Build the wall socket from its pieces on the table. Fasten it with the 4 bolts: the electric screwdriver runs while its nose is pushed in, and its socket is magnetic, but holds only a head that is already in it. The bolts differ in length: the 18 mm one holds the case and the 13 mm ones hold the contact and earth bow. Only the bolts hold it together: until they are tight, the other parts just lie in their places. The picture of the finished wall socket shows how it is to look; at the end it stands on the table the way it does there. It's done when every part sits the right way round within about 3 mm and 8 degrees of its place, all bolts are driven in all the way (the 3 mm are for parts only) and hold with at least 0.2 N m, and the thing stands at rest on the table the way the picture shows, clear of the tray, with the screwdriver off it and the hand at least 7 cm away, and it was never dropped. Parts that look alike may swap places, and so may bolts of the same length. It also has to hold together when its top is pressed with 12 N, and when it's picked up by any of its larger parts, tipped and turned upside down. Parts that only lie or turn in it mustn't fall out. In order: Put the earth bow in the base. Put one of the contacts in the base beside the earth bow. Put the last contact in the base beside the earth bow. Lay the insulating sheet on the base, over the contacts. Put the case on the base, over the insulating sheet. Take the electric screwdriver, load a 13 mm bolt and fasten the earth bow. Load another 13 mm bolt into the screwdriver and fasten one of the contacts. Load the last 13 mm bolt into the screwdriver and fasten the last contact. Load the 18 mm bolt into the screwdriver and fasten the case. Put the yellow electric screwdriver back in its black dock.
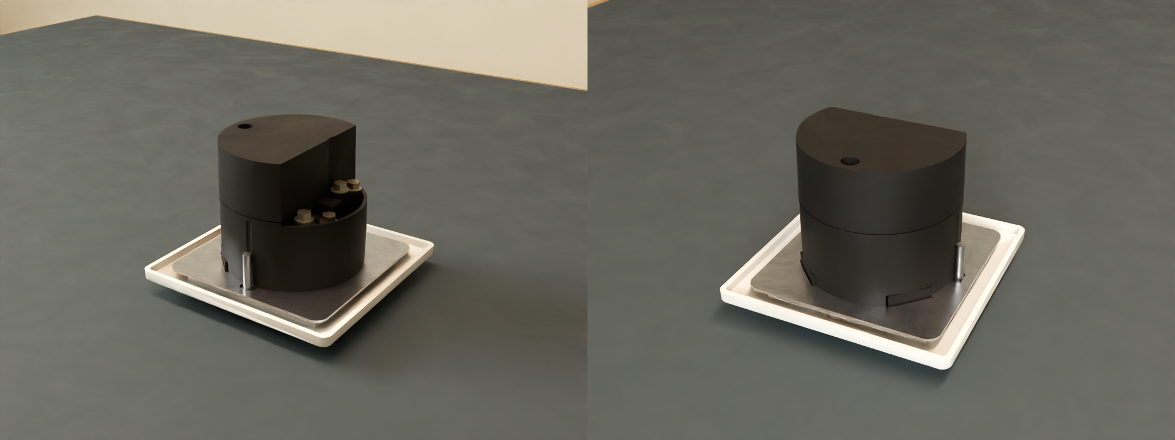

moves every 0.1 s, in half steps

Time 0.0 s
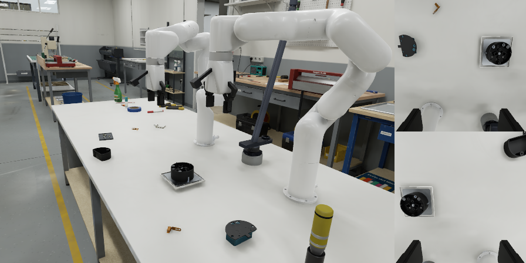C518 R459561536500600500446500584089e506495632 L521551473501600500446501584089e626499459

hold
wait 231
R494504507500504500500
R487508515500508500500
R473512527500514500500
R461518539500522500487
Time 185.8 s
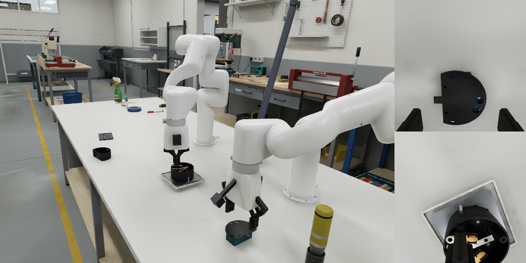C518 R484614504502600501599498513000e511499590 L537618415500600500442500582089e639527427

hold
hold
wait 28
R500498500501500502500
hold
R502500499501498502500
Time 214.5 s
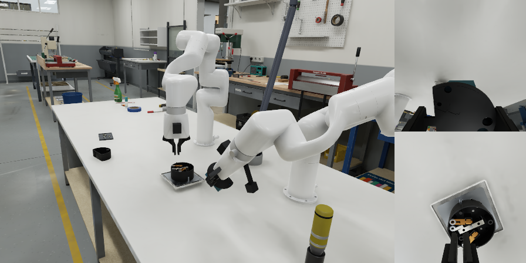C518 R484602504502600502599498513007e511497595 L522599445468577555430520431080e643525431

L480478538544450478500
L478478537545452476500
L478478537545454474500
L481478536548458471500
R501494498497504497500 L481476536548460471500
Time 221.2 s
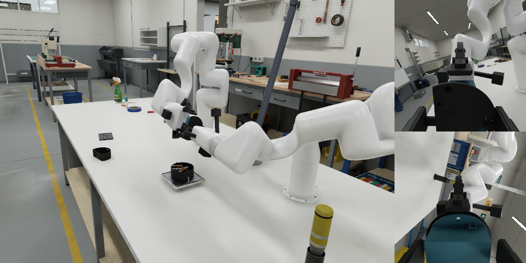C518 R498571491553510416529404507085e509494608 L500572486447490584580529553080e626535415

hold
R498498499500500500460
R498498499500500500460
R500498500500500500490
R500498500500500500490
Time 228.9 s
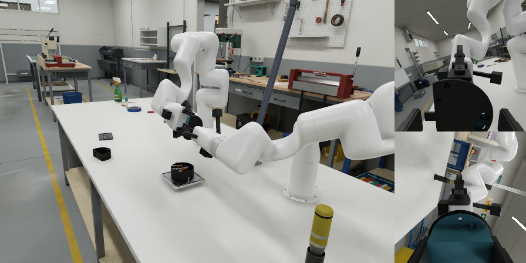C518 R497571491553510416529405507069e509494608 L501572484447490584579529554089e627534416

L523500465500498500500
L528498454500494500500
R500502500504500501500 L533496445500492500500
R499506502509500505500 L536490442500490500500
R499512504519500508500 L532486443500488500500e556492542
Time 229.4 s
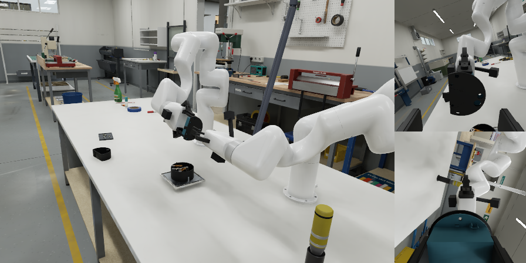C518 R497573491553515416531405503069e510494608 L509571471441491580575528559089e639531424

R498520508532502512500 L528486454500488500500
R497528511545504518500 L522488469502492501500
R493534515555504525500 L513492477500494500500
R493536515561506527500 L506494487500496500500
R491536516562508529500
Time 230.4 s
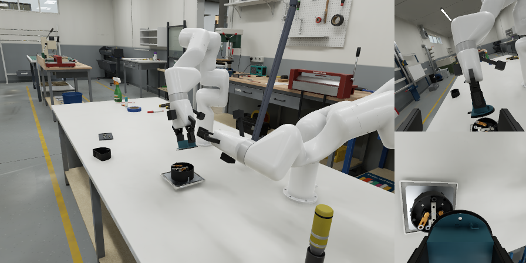C518 R494591499518595473556467424069e514494610 L513569464435491576571528564089e648529432

R490540518550510529500
R491544516541510525500
R495548511530508517500 L502500501
R498550508520504510500
R496546507
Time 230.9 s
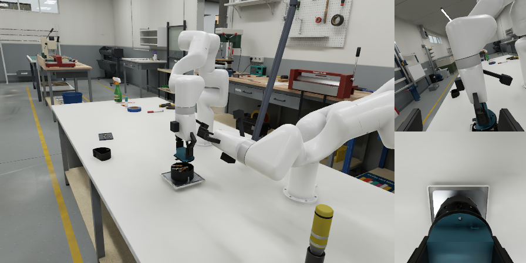C518 R492603502501600500553500415069e512496597 L514569464435491576571528564089e648529432

R499536504
R501526502
R501518502e507502492
hold
hold
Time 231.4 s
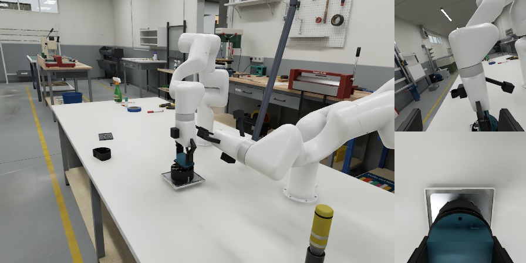C518 R492609503501600500553500415069e512497594 L514569464435491576571528564089e648529432

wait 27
R500500500
R501504498499500502500
R501508498501500502500
hold
hold
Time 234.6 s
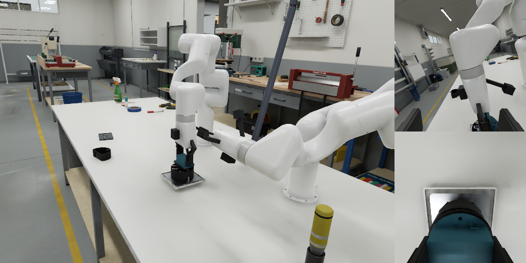C518 R492610502500600501553501415069e512498593 L514569464435491576571528564089e648529432

hold
hold
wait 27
R499498502498500499500
hold
hold
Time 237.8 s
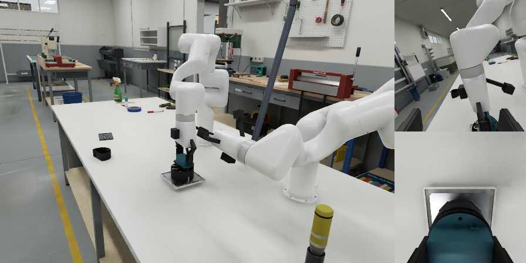C518 R492609502500600500553500415069e512497593 L514569464435491576571528564089e648529432

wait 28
R500500500
R500502500
hold
R502502501
R500502500
R500504500
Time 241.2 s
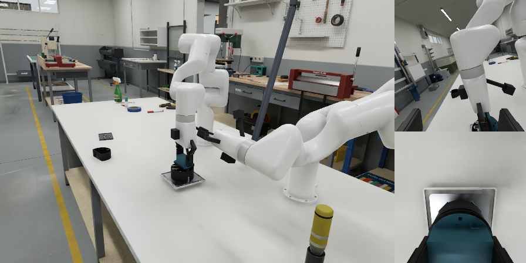C518 R492610502500600500553500415069e512498593 L514569464435491576571528564089e648529432

hold
R500502500
R500502500
R500504500
hold
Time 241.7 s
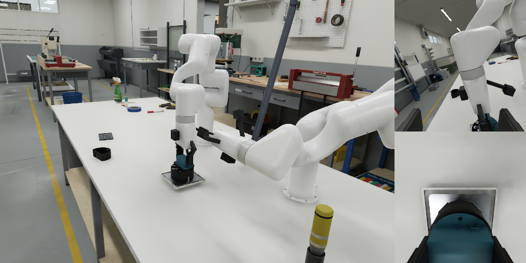C518 R492611503500600500553500415069e512498593 L514569464435491576571528564089e648529432

R500502500
hold
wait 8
Re489500501
hold
hold
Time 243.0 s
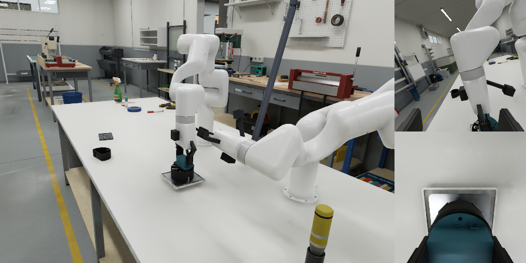C518 R492611502500600500553500415069e511498593 L514569464435491576571528564089e648529432

hold
hold
hold
hold
hold
hold
hold
hold
hold
hold
hold
hold
hold
hold
hold
hold
hold
hold
hold
hold
hold
hold
hold
hold
hold
R499502502
hold
R499500502
hold
R500502500
hold
hold
R500500500
hold
hold
R500502500
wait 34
R499500498
hold
hold
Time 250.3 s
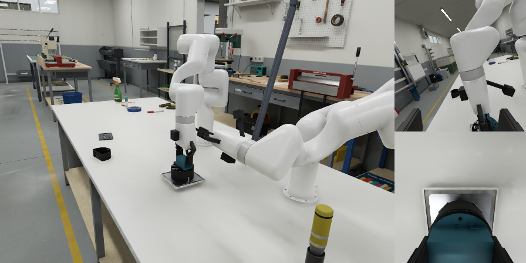C518 R492611503500600500553500415069e511498593 L514569464435491576571528564089e648529432

hold
R500500500
hold
R500502500
hold
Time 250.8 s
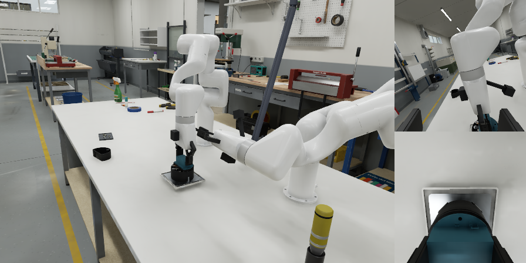C518 R492611502500600500553500415069e511498593 L514569464435491576571528564089e648529432

hold
hold
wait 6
Re489500501
hold
hold
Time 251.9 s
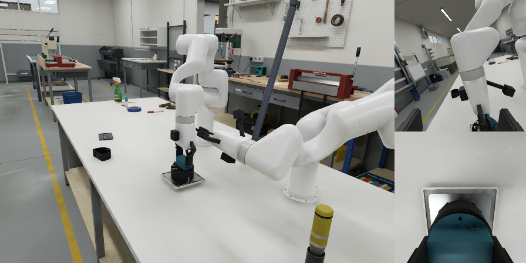C518 R492611502500600499553500415069e509498593 L514569464435491576571528564089e648529432

hold
hold
hold
hold
hold
hold
hold
hold
hold
hold
hold
hold
hold
hold
hold
hold
hold
hold
hold
hold
hold
hold
hold
hold
hold
R500500500
R500498500
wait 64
R502498499
hold
hold
hold
hold
hold
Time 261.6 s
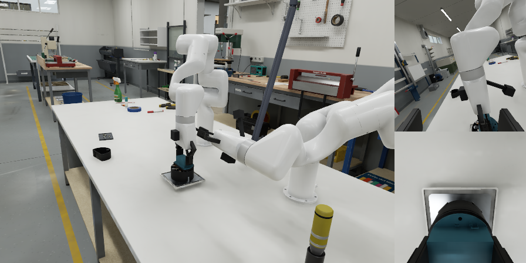C518 R492611502500600500553500415069e509498593 L514569464435491576571528564089e648529432

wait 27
R502500501
R502502501
hold
R502504501
hold
R502504501
hold
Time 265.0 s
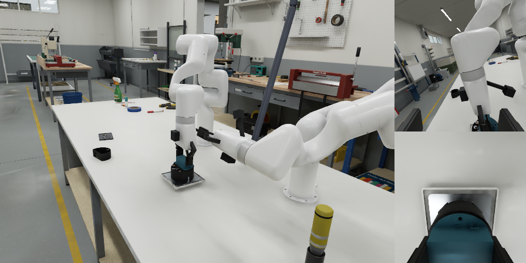C518 R492612502499600500553500415069e509498593 L514569464435491576571528564089e648529432

R502504499
hold
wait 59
R502502501500500500515
hold
hold
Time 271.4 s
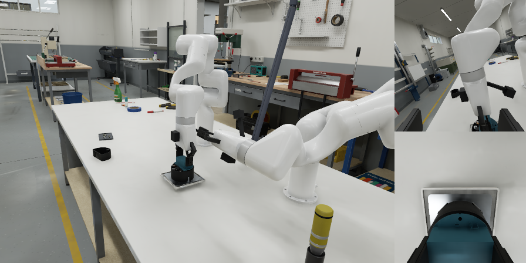C518 R492612502499600500553500415071e509498592 L514569464435491576571528564089e648529432

hold
hold
hold
R498498499
R500496500
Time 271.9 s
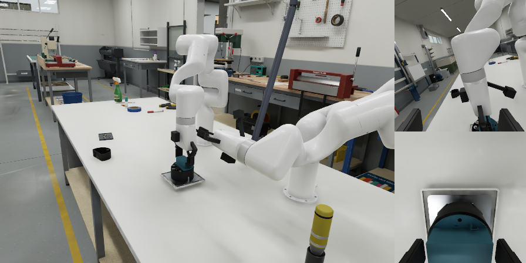C518 R492612502499600500553500415084e509498592 L514569464435491576571528564089e648529432

R501490498
R500480500
R498472501
R490464505500504500500
R480464511500508500500
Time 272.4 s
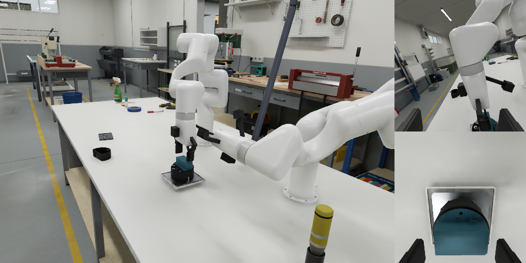C518 R492607503499600500552500415084e510497596 L514569464435491576571528564089e648529432

R462466514500512500500
R448480522501518498500
R431496527501526498500
R423510535500530500500
R413516541500532500500
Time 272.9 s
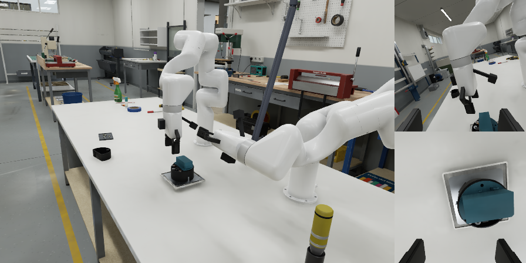C518 R477603509500600500536500407084e509496600 L514569464435491576571528564089e648529432

R403514544500534500460
R406512541500534500460
R407514539500534500460
R404514542500534500460
R407516545500534500460
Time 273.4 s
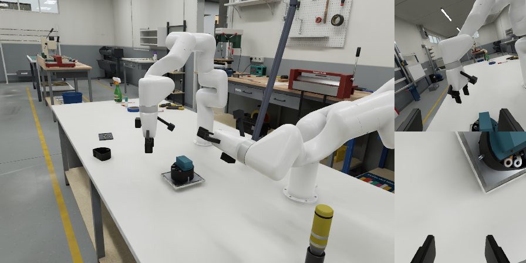C518 R452606520500600500505500400058e504497599 L514569464435491576571528564089e648529432

R404516549500534500460
R408514543500532500500
R403514546500534500500
R405514545500534500500
R406514543499534502500
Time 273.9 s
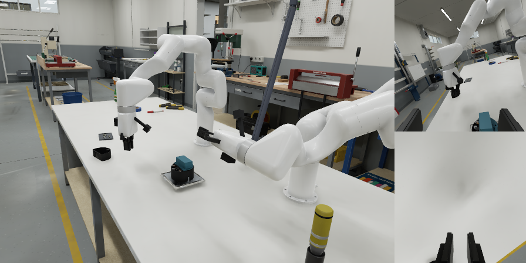C518 R426610533501600500473500404018e496500595 L514569464435491576571528564089e648529432

R406514541499534502500
R406514541500534500500
R406516543500534500500
R411514540500532500500
R421510535500530500500
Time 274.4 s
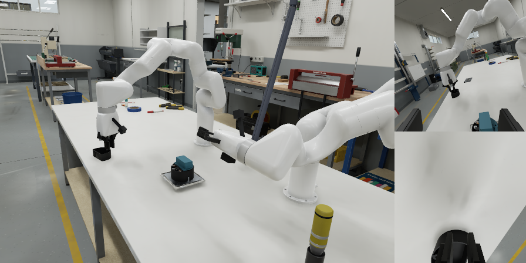C518 R401614544500600500445500417018e485506590 L514569464435491576571528564089e648529432

R430510531500526500500
R444510525499520502500
R465508512499514502500
R479502508499508502500
R491500503500504500500
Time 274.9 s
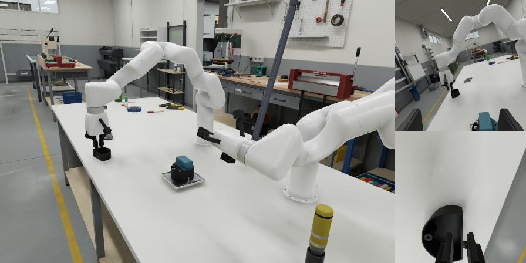C518 R389616550500600500431500427018e478511588 L514569464435491576571528564089e648529432

hold
hold
hold
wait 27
R500504500
R499512498
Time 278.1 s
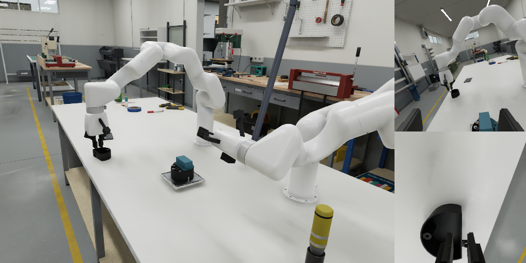C518 R388617550500600500431500428018e477512588 L514569464435491576571528564089e648529432

R499522498
R501528498500498500500
R500530500
R501530498
R502524499
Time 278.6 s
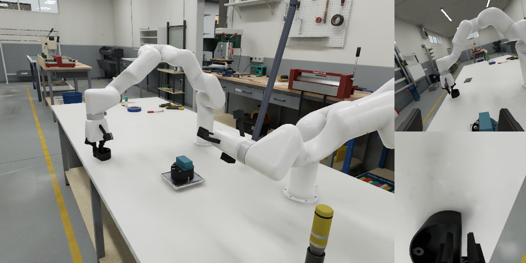C518 R388624550500600500431500427018e475514586 L514569464435491576571528564089e648529432

R501512498
R500506500
hold
hold
R500498500500500500482
hold
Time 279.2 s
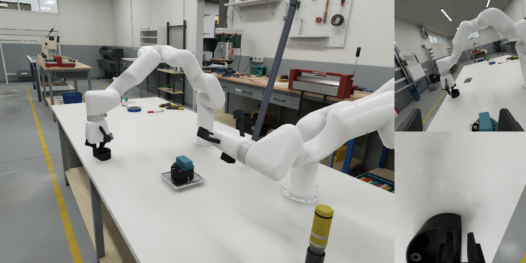C518 R388625549500600500431500427018e475515586 L514569464435491576571528564089e648529432

R500500500
hold
hold
hold
hold
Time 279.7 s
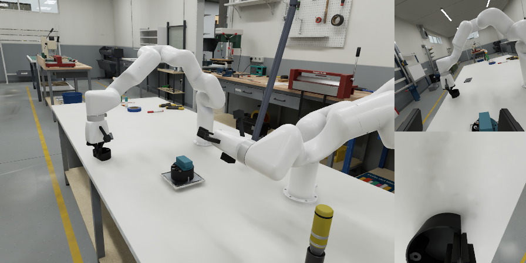C518 R388625549500600500431500427001e475515586 L514569464435491576571528564089e648529432

hold
R500500500
R500490500
R499478502
R498462501
R500456500
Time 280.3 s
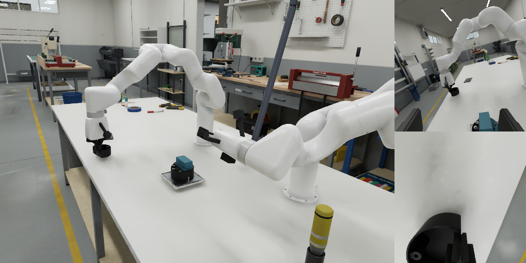C518 R388620550500600500431500427001e476513587 L514569464435491576571528564089e648529432

R501458498
R500466500
R499482502
hold
hold
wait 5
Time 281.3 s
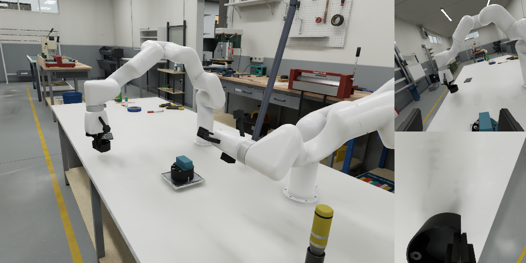C518 R388614550500600500431500427001e478511589 L514569464435491576571528564089e648529432

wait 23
R502500501
R507496496497502497500
R517490493492504493500
R534482485484510489500
R552476480478514483500
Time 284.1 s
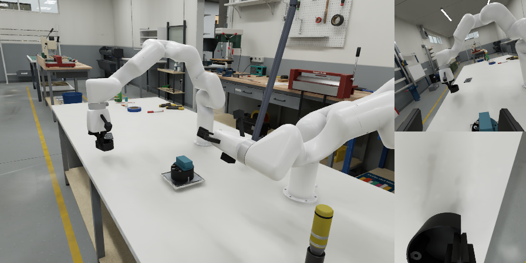C518 R394612547506599492428498431001e479509591 L514569464435491576571528564089e648529432

R571468471470516474500
R583460466464520468500
R589458462460522465500
R592458459459522463500 L498500501
R591456460461520461500 L493500508501502496500
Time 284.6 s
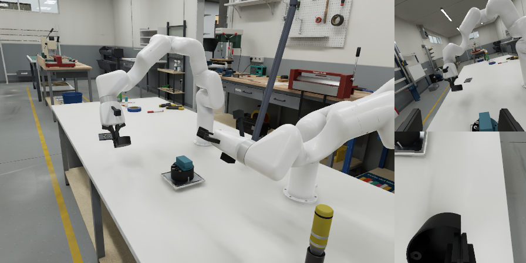C518 R416602538528586457416501446001e486502600 L513569464435491576571528564089e648529432

R594454459462518459500 L487498517504502493500
R594452457463518457500 L481500530508504486500
R593454463465516456500 L475504543511506476493
R596450464464514454500 L467504563514508467500
R595448462464512452500 L459504575518508461500e440480476
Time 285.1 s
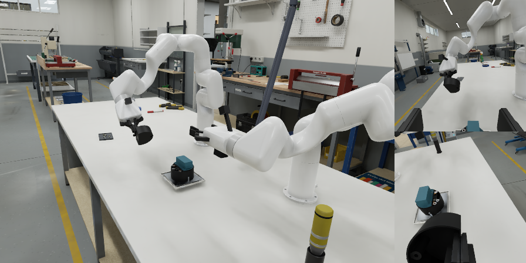C518 R441589527546553429412519457001e493498606 L507569476438496579578506562084e640526429

R597448462467510450500 L453506586521510458500
R599448461467508450500 L451506586521508456500
R594452464466508452500 L454504584520508456500
R589456466468506453500 L456502579517506457500
R576462470473502458500 L462500566513504464500e427480499
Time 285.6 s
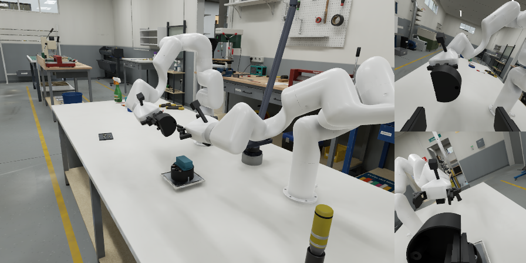C518 R465576517554508416422542454001e497496608 L495570498445505584577464552082e618519424

R559470476478500468500 L469500547511504472500
R543482482484500476500 L476500530508502481500
R529490488490500484500 L485500521503500489500
R512494495494502492500 L493502508
L497498503501500498500
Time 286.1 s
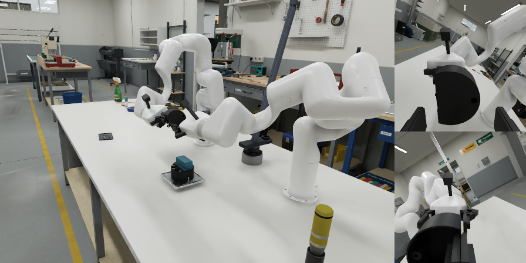C518 R473572514553491416428548450001e496497606 L490571504448508585573452549082e608517425

L499500498
hold
hold
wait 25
L496500505
L491500510
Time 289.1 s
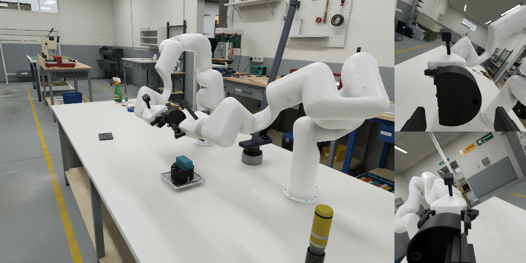C518 R473572514553491416428548450001e496497606 L490570505448507585573452549082e608517425

L486502519
L482504526
L485504529
L486502525498500499500
L491502516
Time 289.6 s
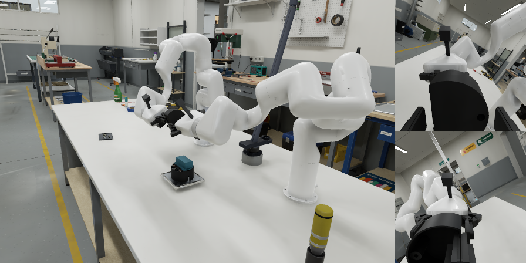C518 R473572514553491416428548450001e497497606 L486571511448508585573452549082e600517424

L494500513
hold
hold
L498502499
L500502500500500500460
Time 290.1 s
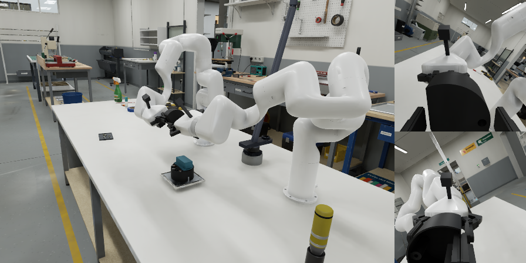C518 R473572514553491416428548450001e496497606 L485572512448508585573452549082e598517425

L500500500500500500460
L500498500500500500460
L500498500500500500460
L500500500500500500460
L500500500500500500490
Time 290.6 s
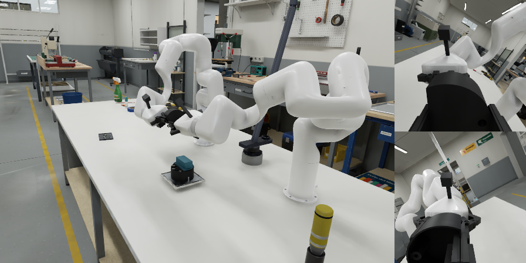C518 R473572514553491416428548450001e496497606 L485571512448508585573452549066e598517425

L500500500500500500490
L500500500500500500490
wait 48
R500500500500500500514
R500500500500500500508
hold
hold
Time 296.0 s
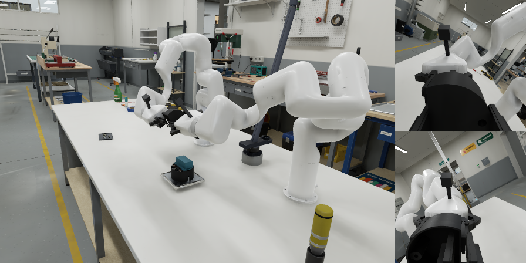C518 R473572514553491416428548450014e496497606 L485571512448508585573452549066e598517425

hold
R497502503
R496502507
R487502517
R481504528501500502500
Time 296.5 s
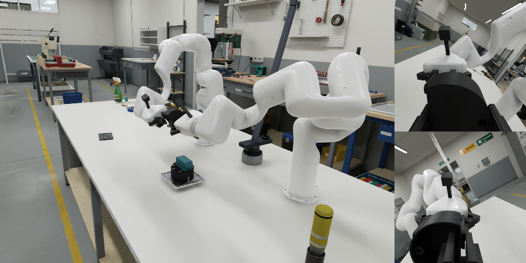C518 R471573516553491416428548450014e496497606 L485571512448508585573452549066e598517425

R467510542503500509500
R459516554506500516500
R447520566507502525500 L500502500496500499500
R441524572511502533540 L501506498490502497500
R436526573514500538540 L503510497479502494500
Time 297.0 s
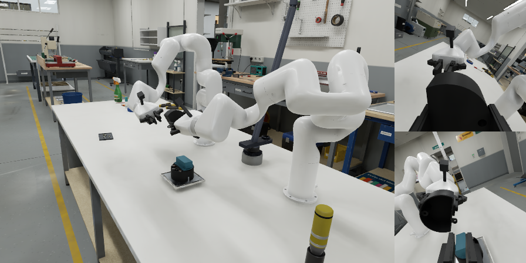C518 R459578533552508415419536454014e496497610 L485572512449514585572453551066e599515426

R432532574515500542540 L504516493467502492500
R438536569516498544540 L508522494455506489500
R436538573518498545540 L509528490444508485500
R438538575518496545500 L511528493438510484500
R435538579518494545500 L511532493437512481500
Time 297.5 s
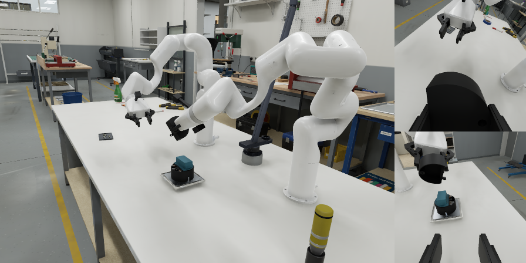C518 R442588553543540419411507456052e497496614 L488579510458557570571473564066e604499450

R436534575520490544500 L512536489437512479500
R436534573521490542500 L514536488438516477500
R439534571521488542500 L512534487440518478500
R440536576521486540500 L513532485440518476500
R437536577523484540500 L515532486442518472500
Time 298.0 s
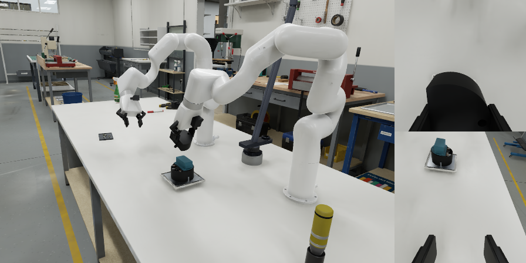C518 R425597573530568433418483445061e496496615 L491589506482593532578494563066e601494471

R437542579526484539500 L511530483445518473500
R435540579526482539500 L510534486453516476500
R435538577525482537500 L509536492466512481500
R436536575527480535500 L506538495479510487500
R438538575528480533500 L501536496487506494500
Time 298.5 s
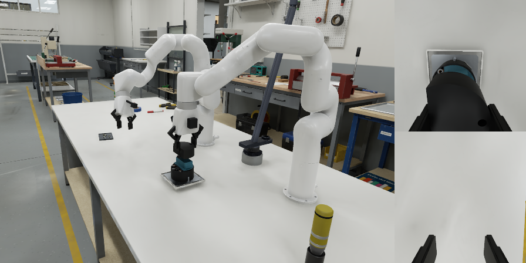C518 R408607594513588455437473427061e491498615 L493598503500600500584499554066e590495483

R434536574530478534500 L501530498
R436534573531478530500 L499520502
R436532568533478531500 L499510502
R433534570533478529500
R436536568534476527500
